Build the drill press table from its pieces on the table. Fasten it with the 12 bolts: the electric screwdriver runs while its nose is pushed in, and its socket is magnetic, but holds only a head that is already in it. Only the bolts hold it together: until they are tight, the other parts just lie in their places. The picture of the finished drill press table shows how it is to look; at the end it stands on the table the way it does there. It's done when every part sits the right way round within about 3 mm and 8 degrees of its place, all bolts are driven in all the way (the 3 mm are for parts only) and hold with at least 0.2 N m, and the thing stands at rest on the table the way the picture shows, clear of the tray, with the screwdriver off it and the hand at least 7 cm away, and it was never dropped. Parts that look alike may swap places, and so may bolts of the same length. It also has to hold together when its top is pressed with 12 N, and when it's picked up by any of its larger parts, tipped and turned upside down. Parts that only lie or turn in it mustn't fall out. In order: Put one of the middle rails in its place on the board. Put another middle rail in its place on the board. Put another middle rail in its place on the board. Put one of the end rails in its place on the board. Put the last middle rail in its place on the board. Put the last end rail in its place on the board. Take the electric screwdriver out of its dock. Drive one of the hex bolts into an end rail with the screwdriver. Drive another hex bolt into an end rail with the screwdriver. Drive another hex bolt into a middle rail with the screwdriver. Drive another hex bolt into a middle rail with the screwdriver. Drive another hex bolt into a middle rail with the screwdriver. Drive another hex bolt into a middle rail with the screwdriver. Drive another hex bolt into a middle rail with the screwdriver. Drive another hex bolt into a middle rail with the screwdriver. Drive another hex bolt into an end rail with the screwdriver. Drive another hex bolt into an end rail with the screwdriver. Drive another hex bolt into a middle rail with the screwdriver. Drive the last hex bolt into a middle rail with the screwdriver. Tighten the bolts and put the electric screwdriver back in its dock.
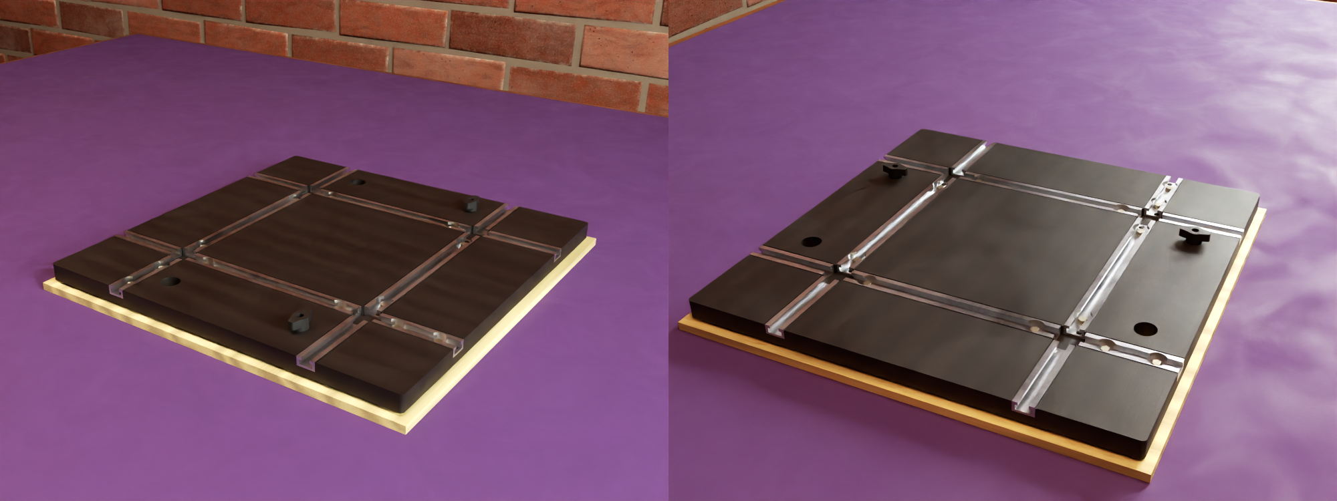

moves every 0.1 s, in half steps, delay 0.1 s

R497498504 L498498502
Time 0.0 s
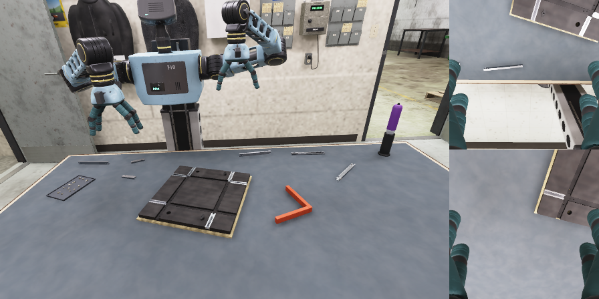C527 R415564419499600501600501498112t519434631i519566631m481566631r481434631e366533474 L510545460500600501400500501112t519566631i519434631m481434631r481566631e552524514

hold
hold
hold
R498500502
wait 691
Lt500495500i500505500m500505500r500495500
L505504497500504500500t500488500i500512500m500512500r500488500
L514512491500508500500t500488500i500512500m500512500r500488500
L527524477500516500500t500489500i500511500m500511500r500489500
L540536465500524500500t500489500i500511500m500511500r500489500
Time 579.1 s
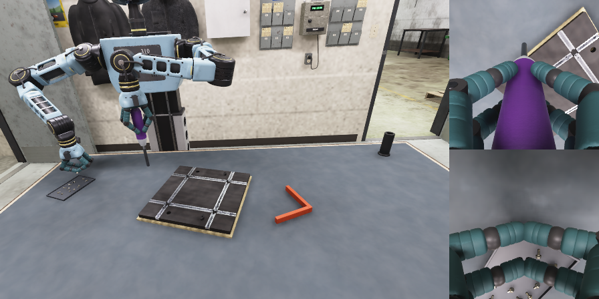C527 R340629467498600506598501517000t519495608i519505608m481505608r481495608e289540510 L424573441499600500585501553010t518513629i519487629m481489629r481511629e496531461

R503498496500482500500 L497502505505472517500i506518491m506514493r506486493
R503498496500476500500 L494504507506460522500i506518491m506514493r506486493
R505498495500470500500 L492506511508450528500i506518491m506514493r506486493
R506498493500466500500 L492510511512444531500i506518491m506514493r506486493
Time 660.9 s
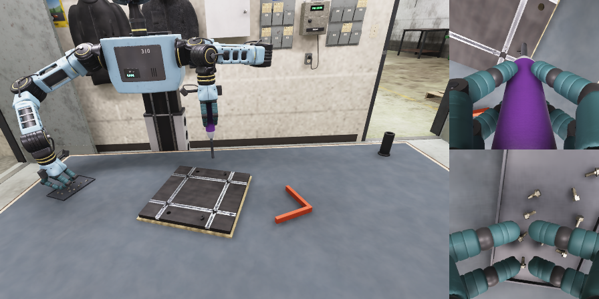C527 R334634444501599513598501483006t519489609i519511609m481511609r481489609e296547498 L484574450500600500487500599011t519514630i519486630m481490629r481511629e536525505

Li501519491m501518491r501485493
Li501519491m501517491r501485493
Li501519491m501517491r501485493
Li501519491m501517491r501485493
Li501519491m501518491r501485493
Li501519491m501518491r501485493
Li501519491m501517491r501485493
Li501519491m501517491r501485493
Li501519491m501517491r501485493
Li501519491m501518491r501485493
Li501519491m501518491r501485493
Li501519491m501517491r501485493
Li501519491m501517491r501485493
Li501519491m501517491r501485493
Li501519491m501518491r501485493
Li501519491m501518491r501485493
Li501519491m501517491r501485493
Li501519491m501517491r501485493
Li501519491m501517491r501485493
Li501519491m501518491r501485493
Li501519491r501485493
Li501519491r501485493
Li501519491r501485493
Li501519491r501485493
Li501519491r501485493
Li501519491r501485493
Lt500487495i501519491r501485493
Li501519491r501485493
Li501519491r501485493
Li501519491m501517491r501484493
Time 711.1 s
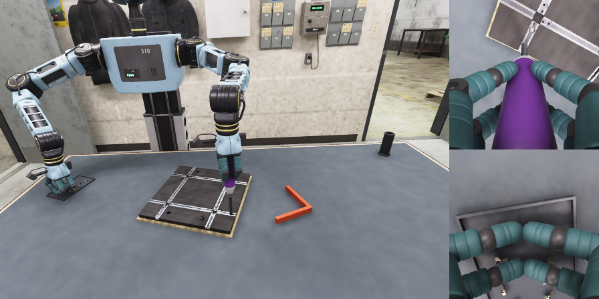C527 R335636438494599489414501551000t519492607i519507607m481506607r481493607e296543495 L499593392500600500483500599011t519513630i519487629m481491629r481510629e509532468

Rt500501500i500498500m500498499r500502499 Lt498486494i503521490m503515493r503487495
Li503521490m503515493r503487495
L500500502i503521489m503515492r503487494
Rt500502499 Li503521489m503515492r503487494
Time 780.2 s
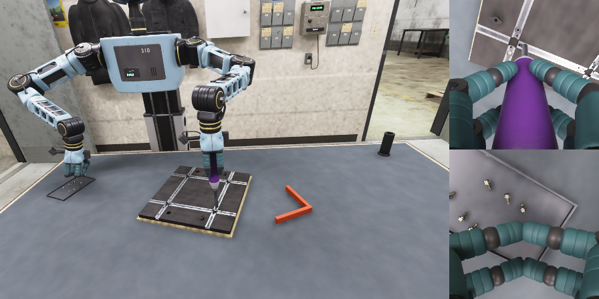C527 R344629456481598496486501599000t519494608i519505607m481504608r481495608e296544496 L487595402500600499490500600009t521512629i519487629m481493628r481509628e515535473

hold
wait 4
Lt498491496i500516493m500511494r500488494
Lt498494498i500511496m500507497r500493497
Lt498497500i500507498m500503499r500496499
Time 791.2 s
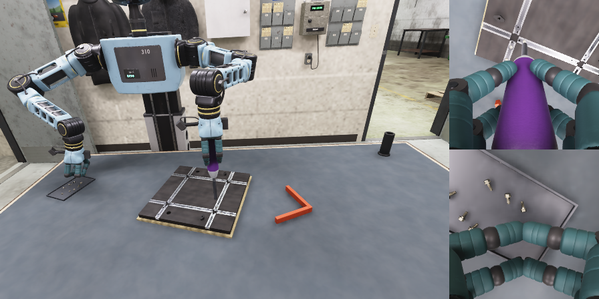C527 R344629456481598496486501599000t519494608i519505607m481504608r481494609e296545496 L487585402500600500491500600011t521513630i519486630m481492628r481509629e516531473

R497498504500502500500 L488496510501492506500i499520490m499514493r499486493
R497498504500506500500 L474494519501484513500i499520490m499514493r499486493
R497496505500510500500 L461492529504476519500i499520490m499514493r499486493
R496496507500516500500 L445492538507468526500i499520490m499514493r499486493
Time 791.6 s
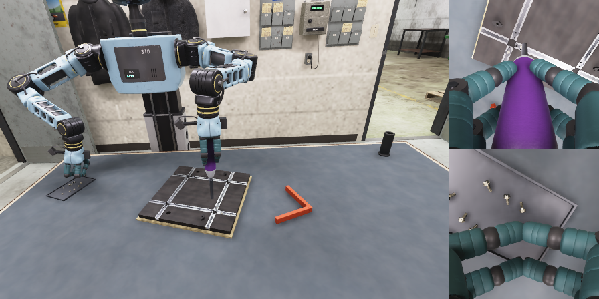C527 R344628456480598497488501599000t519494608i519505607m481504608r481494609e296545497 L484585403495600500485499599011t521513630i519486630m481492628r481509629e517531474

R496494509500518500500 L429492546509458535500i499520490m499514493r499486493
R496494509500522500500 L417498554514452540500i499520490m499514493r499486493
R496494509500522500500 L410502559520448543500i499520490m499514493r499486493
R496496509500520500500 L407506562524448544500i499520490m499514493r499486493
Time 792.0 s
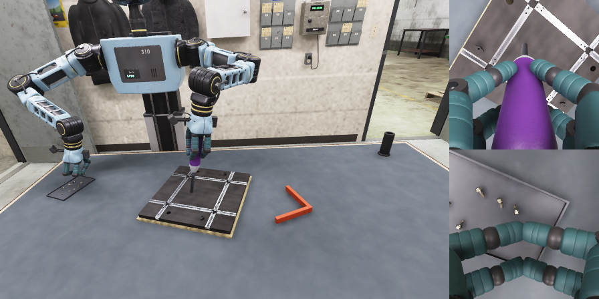C527 R343628457480598499499501600000t519494608i519505607m481504608r481494609e296545497 L472584410476597502463489592011t521513630i519486630m481493628r481509629e520533478

R496498509500518500500 L405510564527448545500i499520490m499514493r499487493e518520530
R496498507500516500500 L405514564529448545500i499520490m499514493r499487493
R499498506500512500500 L403520563534450544500i499520490m499514493r499487493
R499498504 L399526563536454542500i499520490m499514492r499487493
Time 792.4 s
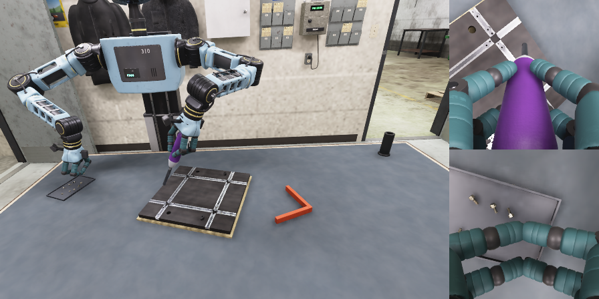C527 R343627458480598501509501600000t519494608i519505607m481504608r481494609e295544498 L456587420452588505444465575011t521513630i519486630m481493629r481509629e523537483

L395532562538456543500i499520490m499514492r499487493
L393538563540458541500i499520491m499514493r499487494
L393544563540462541500i499520491m499513493r499487494
L395546564543464540500i499520491m499513493r499487494e485548511
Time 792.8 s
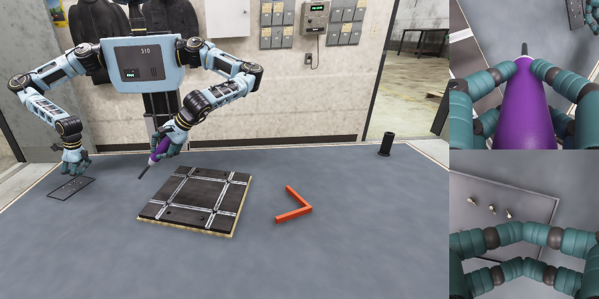C527 R343627459480598502511501599000t519494608i519505607m481504608r481494609e295544498 L438592430432573508439438549011t521513629i519486630m481493628r481509629e523543486

L395548562543468538500i499520490m499513493r499487493
L394552559543470538500i499520490m499514493r499487493
L394554557544474536500i499520491m499514493r499487494
L394556555544476534500i499520490m499514493r499487494
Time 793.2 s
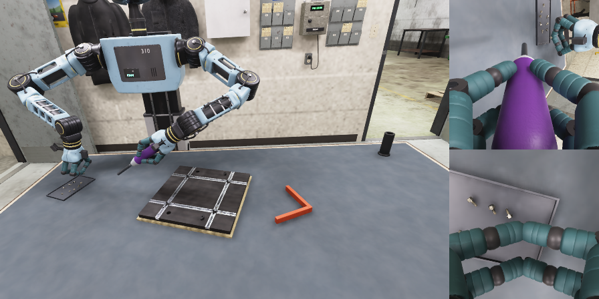C527 R343627459480598502511501599000t519494608i519505607m481504608r481494609e295544498 L420600440416554510449417521011t521513629i519486630m481493628r481508629e520551488

L399554554544480532500i499520490m499514493r499487494
L401552553541482529500i499520490m499514493r499487494
L408548548535486526500i499520490m499514492r499487493
L418540538526490520500i499520490m499514492r499488493
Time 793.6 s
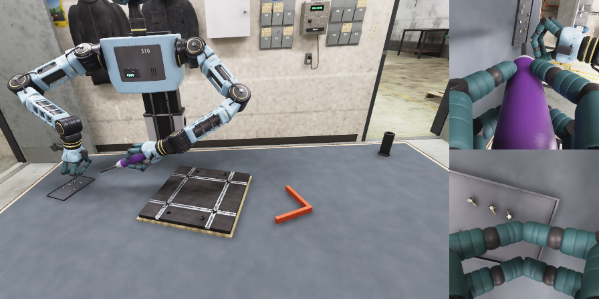C527 R343627459480598502511501599000t519494608i519505607m481504608r481494609e295544498 L403609448407536512464407494011t521512629i519486630m481493628r481508629e512564490

L435530527519494514500i499520490m499514493r499488494
L451520518512496509500i499520490m499514493r499488494e462526498
L467512511i499520490m499513493r499488494
L480506506i499520490m499513493r499488494
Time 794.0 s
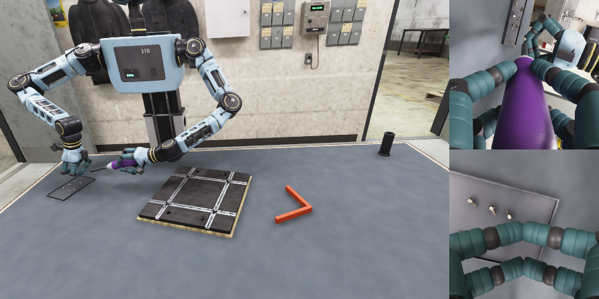C527 R343627459480598502511501599000t519494608i519505607m481504608r481494609e295544498 L393614452404527512472406482011t521512629i519486630m481493628r481508628e503572491

Li499520490m499514493r499488494
Li499520490m499514493r499488494
Li499520490m499514493r499488494
Li499520490m499513493r499488494
Li499520490m499513493r499488494
Li499520490m499514493r499488494
Li499520490m499514493r499488494
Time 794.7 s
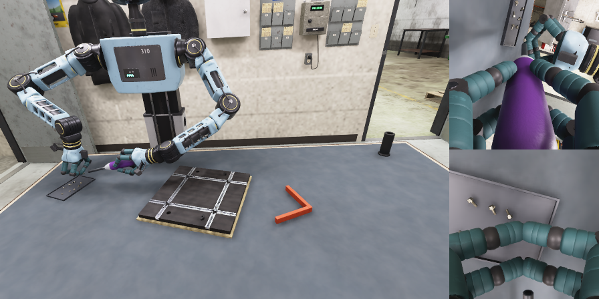C527 R343627459480598502511501599000t519494608i519505607m481504608r481494609e295544498 L391615452404526512472406481011t521512629i519486630m481493628r481508629e501573491

Li499520490m499514493r499488494
Li499520490m499514493r499488494
Li499520490m499514493r499488494
Li499520490m499514493r499488494
Li499520490m499514493r499488494
Li499520490m499514493r499488494
Li499521490m499514493r499488494
Li499521490m499514493r499488494
Li499521490m499514493r499488494
Li499520490m499514493r499488494
Li499521490m499514493r499488494
Li499521490m499514493r499488494
Li499521490m499514493r499488494
Li499521490m499514493r499488494
Li499521490m499514493r499488494
Li499521490m499514493r499488494
Li499521490m499514493r499488494
Li499521490m499514493r499488494
Li499521490m499514493r499488494
Li499521490m499514493r499488494
Li499521490m499514493r499488494
Li499521490m499514493r499488494
Li499521490m499514493r499488494
Li499521490m499514493r499488494
Li499521490m499514493r499488494
Li499521490m499514493r499488494
Li499521490m499514493
Li499521490m499514493
Li499521490m499514493
Li499521490m499514493
Li499521490m499514493r499488495
Li499521490m499514493r499488495
Li499521490m499514493r499488494
Li499521490m499514493r499488494
Li499521490m499514493r499488494
Li499521490m499514493r499488494
Li499521490m499514493r499488494
Li499521490m499514493r499488494
Li499521490m499514493r499488494
Li499521490m499514493r499488494
Li499521490m499514493r499488494
Li499521490m499514493r499488494
Li499521490m499514493r499488494
Li499521490m499514493r499488494
Li499521490m499514493r499488494
Li499521490m499514493r499488494
Li499521490m499514493r499488494
Li499521490m499514493r499488494
Li499521490m499514493r499488494
Li499521490m499514493r499488494
Li499521490m499514493r499488494
Li499521490m499514493r499488494
Li499521490m499514493r499488494
Li499521490m499514493r499488494
Li499521490m499514493r499488494
Li499521490m499514493r499488494
Li499521490m499514493r499488494
Li499521490m499514493r499488494
Li499521490m499514493r499488494
Li499521490m499514493r499488494
Li499521490m499514493r499488494
Li499521490m499514493r499488494
Li499521490m499514493r499488494
Li499521490m499514493r499488494
Li499521490m499514493r499488494
Li499521490m499514493r499488494
Li499521490m499514493r499488494
L502496502504498501500i499521490m499514493r499488494
L500498502513496499500i499521490m499514493r499488494
L500498502523494497500i499521490m499514493r499488494
L500498502531492496500i499521490m499514493r499488494
L500496502529494496500i499521490m499514493r499488494
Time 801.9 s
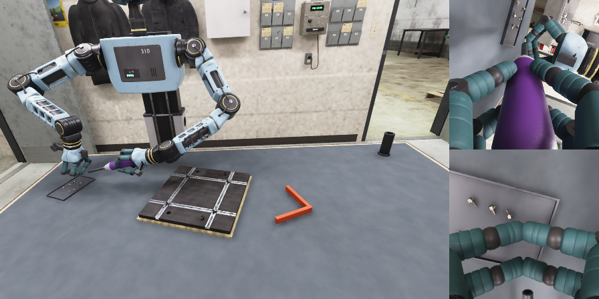C527 R343627459480598502511501599000t519494608i519505607m481504608r481494609e295544498 L391615453404526511471407475011t521512629i519486630m481493628r481508629e501573490

L502496502519496498500i499521490m499514493r499488494
L502498502i499521490m499514493r499488494
Li499521490m499514493r499488494
Li499521490m499514493r499488494
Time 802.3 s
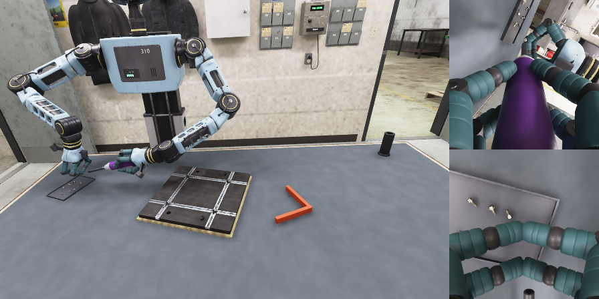C527 R343627458480598502511501599000t519494608i519505607m481504608r481494609e295544498 L390614453404527512471412462011t521512629i519486630m481493628r481508629e501572490

L502498502500500500500i499521490m499514493r499488494
Li499521490m499514493r499488494
Li499521490m499514493r499488494
Li499521490m499514493r499488494
Li499521490m499514493r499488494
Li499521490m499514493r499488494
Li499521490m499514493r499488494
Li499521490m499514493r499488494
Li499521489m499514492r499488494
Li499521489m499514492r499488494
Li499521490m499514493r499488494
Li499521490m499513493r499488494
Li499521490m499513493r499488494
Li499521490m499513493r499488494
Li499521490m499513493r499488494
Li499521490m499513493r499488494
Li499521490m499513493r499488494
Li499521490m499513493r499488494
Li499521490m499513493r499488494
Li499521490m499513493r499488494
Li499521490m499513493r499488494
Li499521490m499513493r499488494
Li499521490m499513493r499488494
Li499521490m499513493r499488494
Li499521490m499513493r499488494
Li499521490m499513493r499488494
Li499521490m499513493r499488494
Li499521490m499513493r499488494
Li499521490m499513493r499488494
Li499521490m499513493r499488494
Li499521490m499513493r499488494
Lm499513493r499488494
Lm499513493r499488494
Lm499513493r499488494
Lm499513493r499488494
Li499521489m499513493r499488494
Li499521489m499513493r499488494
Lm499513493r499488494
Li499521490m499513493r499488494
Li499521490m499513493r499488494
Lm499513493r499488494
Li499521489m499513493r499488494
Li499521489m499513493r499488494
Li499521489m499513493r499488494
Lm499513493r499488494
Li499521490m499513493r499488494
Li499521490m499513493r499488494
Lm499513493r499488494
Li499521489m499513493r499488494
Li499521489m499513493r499488494
Lm499513493r499488494
Lm499513493r499488494
Lm499513493r499488494
Lm499513493r499488494
Lm499513493r499488494
Lm499513493r499488494
Lm499513493r499488494
Lm499513493r499488494
Lm499513493r499488494
Lm499513493r499488494
Lm499513493r499488494
Lm499513493r499488494
Lm499513493r499488494
Lm499513493r499488494
Lm499513493r499488494
Lm499513493r499488494
Lm499513493r499488494
Lm499513493r499488494
Lm499513493r499488494
Lm499513493r499488494
Lm499513493r499488494
Lm499513493r499488494
R505498503499498496500 Lm499513493r499488494
R509498504498496491500 Lm499513493r499488494
R513498505496494489500 Lm499513493r499488494
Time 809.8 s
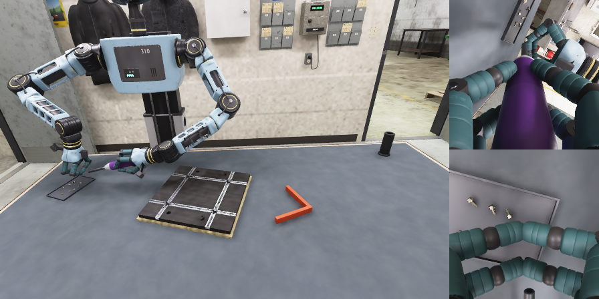C527 R343627459481598501511501599000t519494608i519505607m481504608r481494609e295544498 L391615453404527512471412462010t521512629i519486630m481493628r481508629e501572489

R514498503496494489500 Lm499513493r499488494
R514498503496494489500 Lm499513493r499488494
R514498503496494489500 Lm499513493r499488494
R512496502498494491500 Lm499513493r499488494
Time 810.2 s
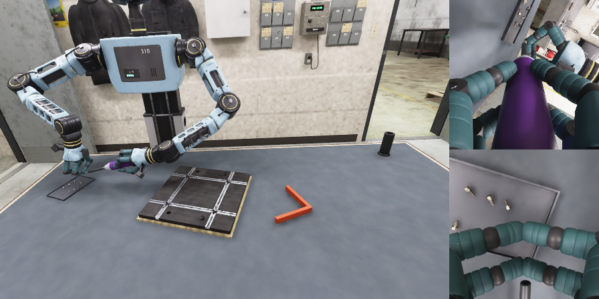C527 R345627459487599499508502600000t519494608i519505607m481504608r481494609e294544500 L391615453404527512471412462010t521512629i519486630m481493628r481508629e501572489

R512496502 Lm499513493r499488494
Lm499513493r499488494
R505498503 Lm499513493r499488494
R505498503 Lm499513493r499488494
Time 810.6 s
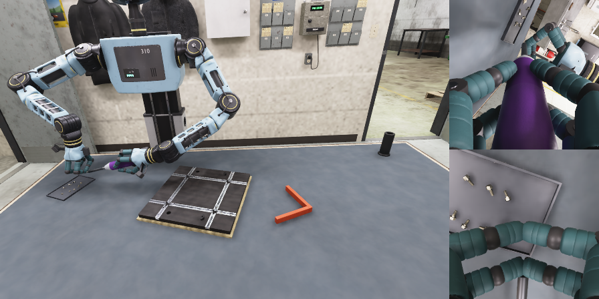C527 R347627459491600498505503600000t519494608i519505607m481504608r481494609e294543500 L390615453404527512471412462010t521512629i519486630m481493628r481508629e501572489

R506498501 Lm499513493r499488494
R506498501 Lm499513493r499488494
Lm499513493r499488494
R504498501 Lm499513493r499488494
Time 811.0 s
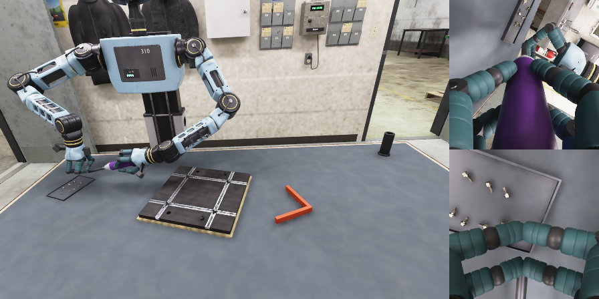C527 R348627459491600498505503600000t519494608i519505607m481504608r481494609e294543500 L390615453404527512471412462010t521512629i519486630m481493628r481508629e501572489

Lm499513493r499488494
Lr499488494
Lr499488494
Lr499488494
Lr499488494
hold
hold
hold
R502498502
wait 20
Ri500491493m500492493r500510492
Rt500505497i500493496m500493495r500508494
R504498501t500504497i500494496m500495496r500506495
Rt500503498i500495497m500496497r500505496
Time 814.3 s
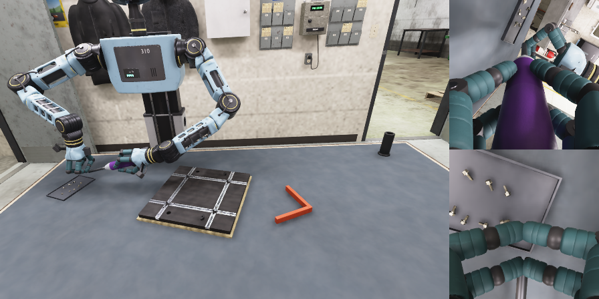C527 R348627459491600498505503600000t519494608i519505608m481504608r481494609e294544500 L391615453404527512471412462010t521512629i519486630m481493628r481508629e501572490

Ri500496497
R498498502t500503498i500496498m500497498r500504497
R493500503i500497498
R491500504
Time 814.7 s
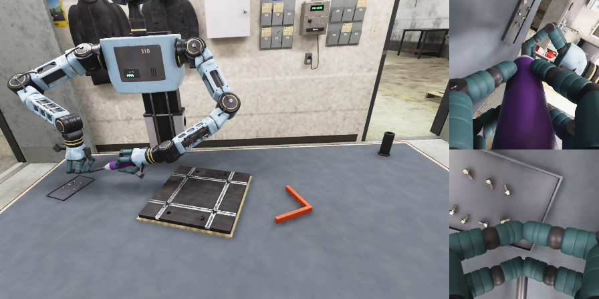C527 R348627459491600498505503600000t519494609i519505608m481505608r481494609e294544499 L391615453404527512471412462010t521512629i519486630m481493628r481508629e501572490

R489502506
R487504503m500497498
R485504503t500502498r500503498
R485506501
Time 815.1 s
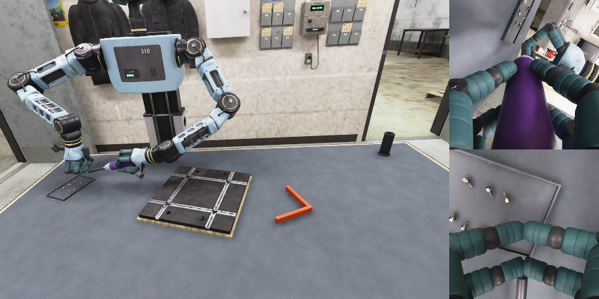C527 R346627459491600498505503600000t519494609i519506608m481505608r481495608e293543501 L390615453404527512471412462010t521512629i519486630m481493628r481508629e501572489

R485504501
R489504502
R491504502t500503499i500497498
R496502501
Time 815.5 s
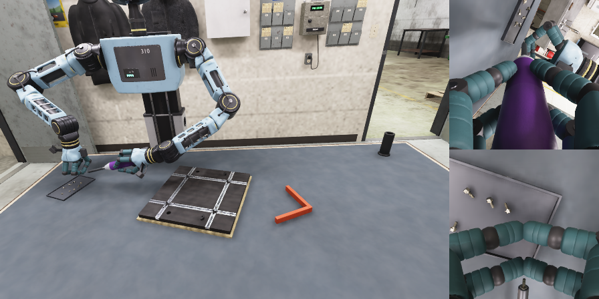C527 R344628459491600498505503600000t519494609i519506608m481505608r481495609e293542502 L390615453404527512471412462010t521512629i519486630m481493628r481508629e501572489

hold
hold
hold
hold
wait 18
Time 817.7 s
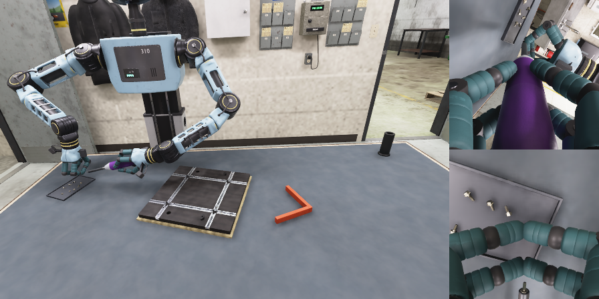C527 R343628459491600498505503600000t519494609i519506608m481505608r481495609e292542502 L390615453404527512471412462010t521512629i519486630m481493628r481508629e501572489

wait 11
L502496500
R502498502500504500500t500501499i500498499m500499499r500501499 L510492500496500497500
R502498502500510500500t500498499i500502500m500503500r500498500 L520486500493502494500
R504498503500518500500t500495500i500505501m500506501r500495501 L540476496486504491500
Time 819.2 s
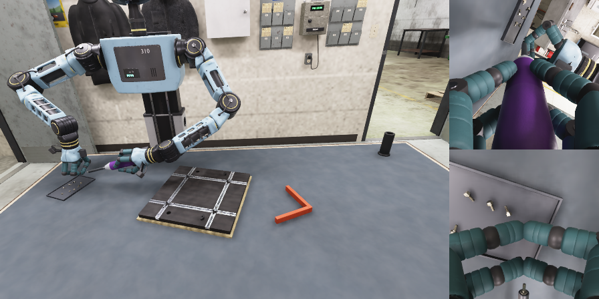C527 R343628459491600498506503600000t519494609i519506609m481505608r481494609e292542502 L391614452405528512470412463010t521512629i519486630m481493628r481508629e501572489

R504498503500526498500 L555466493478508487500
R504496503500536498500i500503500 L576456487469510481500
R503496505500544498500m500502500r500498500 L591448484464514476500
R503494505500550498500 L604442481459518473500
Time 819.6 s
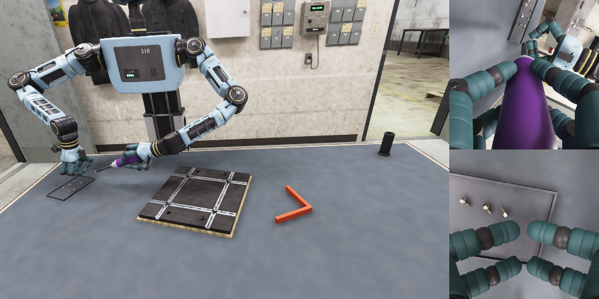C527 R344628459492600500522502597005t519489609i519510609m481510609r481490610e293543502 L401609451408537511461411476010t521512629i519486630m481493628r481508629e509565488

R505496505500552498500 L610438480457520471500e571412505
R505496503502554500500 L613436479457524471500
R505496503502554500500 L615438477458526469500
R504496503502554500500 L616440475458530467500
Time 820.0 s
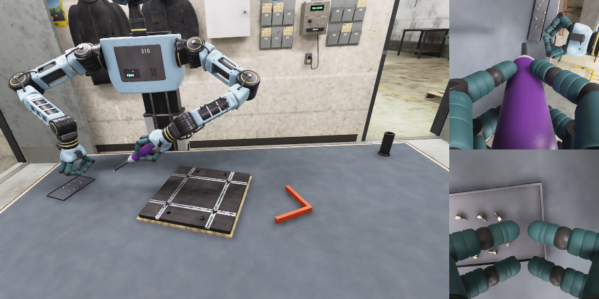C527 R344628459492600503550501586005t519489609i519511609m481511609r481489609e293543502 L419600447417555510445416503010t521512629i519486630m481493628r481508629e521551489

R504498503502552500500 L614444475458532467500
R504498503502552500500e503500495 L613448477458536465500r500487493
R504498503502552500500 L615450477458538465500
R504498503502554500500 L617454480461542463500
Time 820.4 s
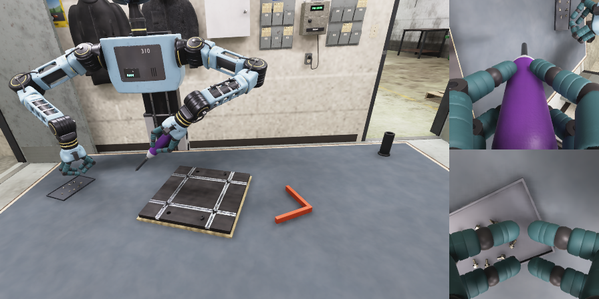C527 R345627459494600506574500567005t519489609i519511609m481511609r481489609e293544502 L438591443431572508434433533010t521512629i519486630m481493628r481508629e529540493

R503498505504554501500 L617458480463544462500
R503498505504552501500 L617462480465546460500
R503500505504550503500 L617466478468548459500
R504504503504546503500 L615472477470550457500
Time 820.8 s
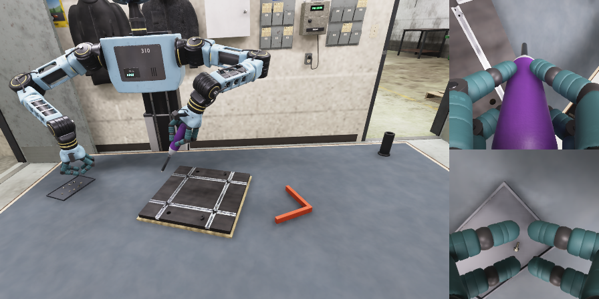C527 R346627459495599510591500542005t519489609i519511609m481511609r481489609e294544502 L458585439450586506434457561010t521512629i519486630m481493628r481508629e532533497

R503508505502540502500 L613478479472552457500
R501516504502532502500 L611482478476554456500
R499522504502522502500 L608486480480554457500i500521490r500488494
R500524502 L602494481484552458500
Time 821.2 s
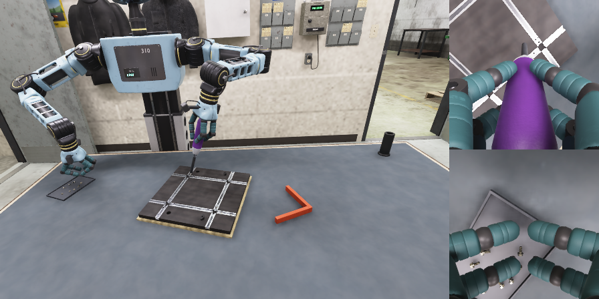C527 R346629460496599512598501520005t519489609i519511609m481511609r481489609e294546502 L477583435473596503448483584010t521512629i519486630m481493628r481508629e534529499

R500522502500506500500 L594504483487548463500
R500518502 L579514486491540467500
R500514502 L562522488495532474500
R500510502 L540526494497520483500
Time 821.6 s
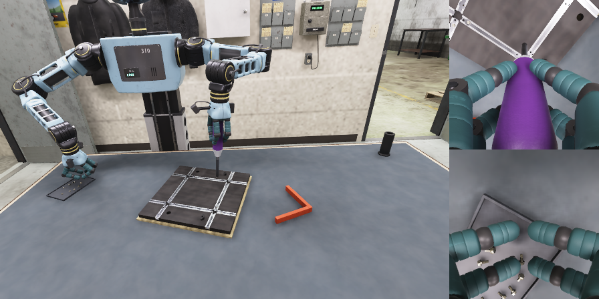C527 R347633460497599513599501516005t519489609i519511609m481511609r481489609e295548501 L492584432494600500470498595010t521513629i519486630m481493628r481508629e534528499

L521528498498512489500
L508524500
L502518500
hold
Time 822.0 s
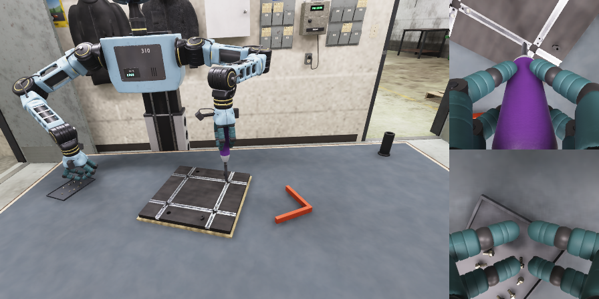C527 R347634460497599513599501516005t519489609i519511609m481511609r481489609e296548501 L496589431499600499477501597010t521512629i519486630m481493628r481508629e534529499

hold
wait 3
Lt498487494
hold
hold
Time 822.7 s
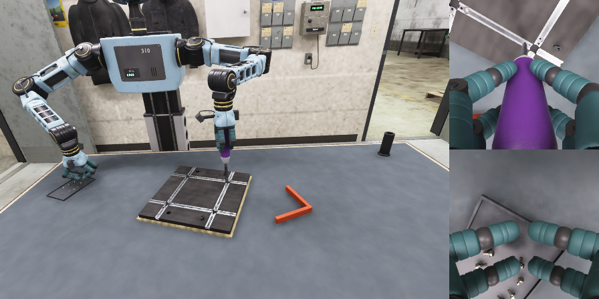C527 R347634460497599513599501516005t519489609i519511609m481511609r481489609e296548501 L497590431500600499477501597010t521512629i519486630m481493628r481508629e534530499

hold
hold
hold
hold
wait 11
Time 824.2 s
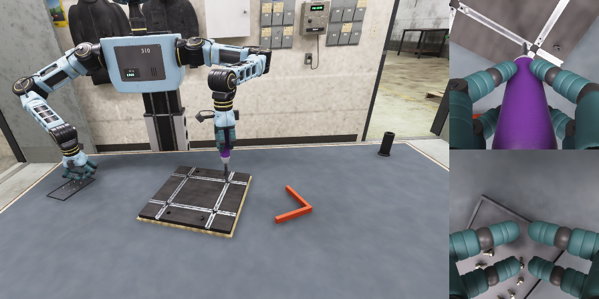C527 R347634460497599513599501516005t519489609i519511609m481511609r481489609e296548501 L497590431500600499477501597010t521512629i519486630m481493628r481508629e534530499

hold
hold
hold
hold
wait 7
